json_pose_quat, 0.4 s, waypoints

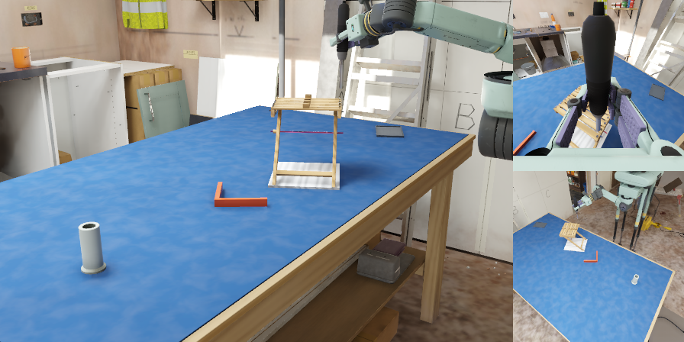R 724 -266 383, 81 -47 -34, -50 -86 0, 28. Base. Camera 27 1085 529, 56 -77 -32, -81 -58 -1
{"arm": {"position": [0.724, -0.266, 0.383], "rotation": [0.149, 0.791, -0.213, 0.553], "gripper": 0.028}, "base": [0.000, 0.000, 0.000]}

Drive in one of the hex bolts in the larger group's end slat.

{"arm": {"position": [0.726, -0.265, 0.366], "gripper": 0.001}}
